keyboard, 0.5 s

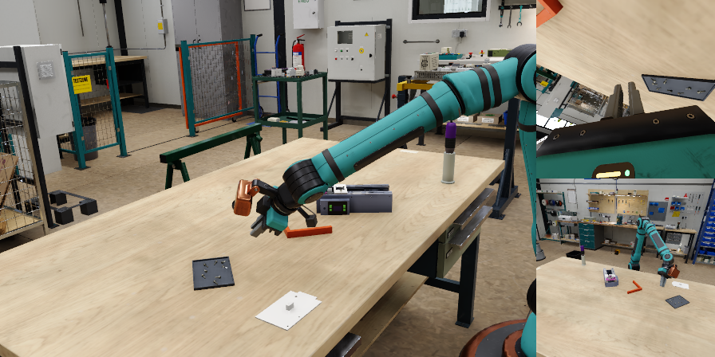R -55 517 1212, -55 70 46, -9 50 -86, 11. Base. Camera 1361, -1 30 95, 100 5 0

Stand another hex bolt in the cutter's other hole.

> a67 f22 s82 k20 e8 j15
